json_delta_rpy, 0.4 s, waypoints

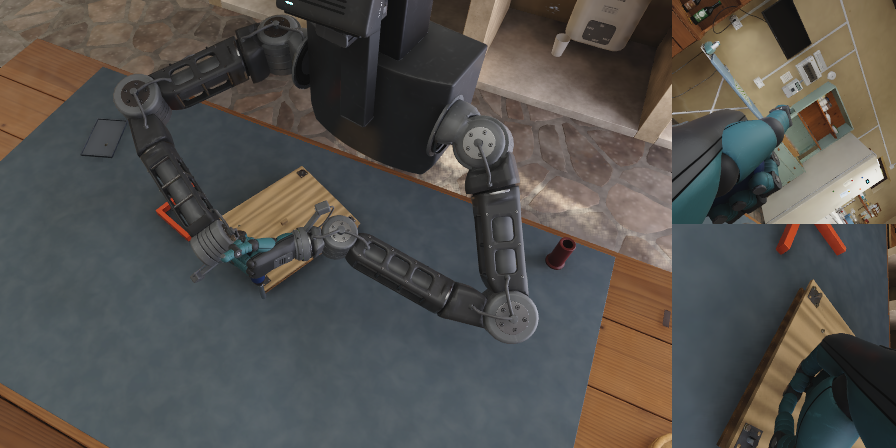R 377 -99 65, -21 49 -85, -46 -82 -36, 0, tips 18 39 106, 20 51 108, 6 44 67, -10 41 59. L 463 -58 347, 24 -97 7, -97 -25 -6, 0, tips 55 -100 78, 22 -32 64, 5 -31 65, -11 -29 63. Base. Camera 742 409 1172, -44 -32 -84, -59 81 0

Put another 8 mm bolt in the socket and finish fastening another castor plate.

{"right": {"position": {"x": 31.7, "y": 28.8, "z": 16.9}, "rotation": {"roll": 9.2, "pitch": 17.4, "yaw": -15.8}, "thumb": {"thumb_x": 0.3, "thumb_y": 1.8, "thumb_z": -0.5}, "index": {"index_x": -0.4, "index_y": -1.9, "index_z": -1.5}, "middle": {"middle_x": -0.1, "middle_y": -0.1, "middle_z": 0.6}, "ring": {"ring_x": 0.0, "ring_y": 0.0, "ring_z": -0.1}}, "left": {"position": {"x": 0.1, "y": -0.1, "z": 0.1}, "rotation": {"roll": 0.4, "pitch": 0.1, "yaw": -0.1}, "thumb": {"thumb_x": -0.1, "thumb_y": 0.0, "thumb_z": 0.0}, "index": {"index_x": -0.2, "index_y": -2.5, "index_z": -1.7}, "middle": {"middle_x": 0.1, "middle_y": -3.3, "middle_z": -5.4}, "ring": {"ring_x": -0.1, "ring_y": -1.7, "ring_z": -3.3}}, "base": {"forward": 0.1, "left": 0.0, "turn_left": 0.0}}
